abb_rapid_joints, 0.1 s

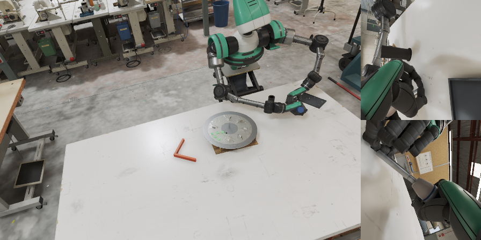R joints 56 11 -42 71 99 -36 -103, 662 107 42, 62 53 -59, -17 82 55, 0, tips 35 64 103, 20 37 69, 5 36 69, -9 32 65, -21 30 62. L joints 82 60 -82 103 114 -48 -102, 528 120 0, 47 -25 -85, 46 89 0, 0, tips 18 -40 106, 20 -52 107, 7 -45 65, -11 -42 58, -22 -42 52. Torso joints 148. Base. Camera 1561 -770 1064, -75 12 -66, 26 96 -13
T_ROB_R: MoveAbsJ [55.9,10.7,-42.0,70.5,99.0,-35.9,-102.8], vmax, fine, tool0;
T_ROB_R: g_MoveTo 0.0;
T_ROB_R: Set_thumb [35.2,63.9,102.5];
T_ROB_R: Set_index [20.1,37.3,68.8];
T_ROB_R: Set_middle [5.2,36.0,68.6];
T_ROB_R: Set_ring [-9.2,31.7,64.8];
T_ROB_R: Set_little [-21.3,29.9,62.4];
T_ROB_L: MoveAbsJ [82.2,59.7,-82.4,103.4,114.4,-47.5,-102.3], vmax, fine, tool0;
T_ROB_L: g_MoveTo 0.0;
T_ROB_L: Set_thumb [17.7,-39.7,106.3];
T_ROB_L: Set_index [19.6,-51.8,107.2];
T_ROB_L: Set_middle [6.7,-44.7,64.5];
T_ROB_L: Set_ring [-10.5,-42.0,57.6];
T_ROB_L: Set_little [-22.0,-41.5,52.1];
Set_torso [148.4];
Set_base [0.0,0.0,0.0];

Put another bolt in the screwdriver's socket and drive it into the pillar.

T_ROB_R: MoveAbsJ [56.4,10.8,-42.0,70.5,98.8,-36.0,-102.2], vmax, fine, tool0;
T_ROB_R: Set_thumb [34.2,65.9,101.7];
T_ROB_R: Set_index [21.2,44.4,56.8];
T_ROB_R: Set_middle [5.3,43.0,57.6];
T_ROB_R: Set_ring [-10.0,39.8,50.9];
T_ROB_R: Set_little [-22.1,39.0,48.5];
T_ROB_L: MoveAbsJ [82.1,59.7,-82.4,103.4,114.3,-47.5,-102.3], vmax, fine, tool0;
T_ROB_L: g_MoveTo 0.2;
T_ROB_L: Set_thumb [17.8,-42.6,104.6];
T_ROB_L: Set_index [20.1,-48.5,104.8];
T_ROB_L: Set_middle [6.7,-44.7,64.6];
T_ROB_L: Set_ring [-10.4,-42.1,58.3];
T_ROB_L: Set_little [-20.9,-40.6,52.8];
Set_base [0.1,-0.1,0.0];
